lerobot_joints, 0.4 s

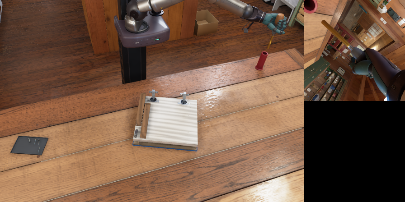R joints -57 62 30 64 38 -41 -153, 416 720 307, 97 23 -4, -23 95 -19, 0, tips 35 63 103, 20 37 69, 5 35 70, -8 28 68, -21 28 69. Torso joints 702. Base. Camera 1362 -339 1087, -64 21 -74, 31 95 1
{"j1.pos": -57.1, "j2.pos": 61.8, "j3.pos": 29.5, "j4.pos": 64.1, "j5.pos": 38.5, "j6.pos": -40.9, "j7.pos": -152.6, "grip.pos": 0, "thumb_x.pos": 35.1, "thumb_y.pos": 63.4, "thumb_z.pos": 102.7, "index_x.pos": 19.7, "index_y.pos": 37.0, "index_z.pos": 69.3, "middle_x.pos": 5.5, "middle_y.pos": 35.0, "middle_z.pos": 69.9, "ring_x.pos": -8.5, "ring_y.pos": 27.6, "ring_z.pos": 68.3, "little_x.pos": -20.9, "little_y.pos": 27.5, "little_z.pos": 68.6, "t1.pos": 702.5, "forward.pos": 0.0, "left.pos": 0.0, "turn_left.pos": 0.0}

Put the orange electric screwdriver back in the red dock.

{"j1.pos": -56.9, "j2.pos": 64.2, "j3.pos": 30.3, "j4.pos": 64.8, "j5.pos": 34.1, "j6.pos": -42.0, "j7.pos": -149.3, "grip.pos": 0, "thumb_x.pos": 34.4, "thumb_y.pos": 65.0, "thumb_z.pos": 101.7, "index_x.pos": 21.7, "index_y.pos": 44.1, "index_z.pos": 56.3, "middle_x.pos": 4.2, "middle_y.pos": 42.9, "middle_z.pos": 56.1, "ring_x.pos": -10.5, "ring_y.pos": 42.6, "ring_z.pos": 53.3, "little_x.pos": -22.0, "little_y.pos": 40.6, "little_z.pos": 46.8, "t1.pos": 701.9, "forward.pos": 0.0, "left.pos": 0.0, "turn_left.pos": 0.0}
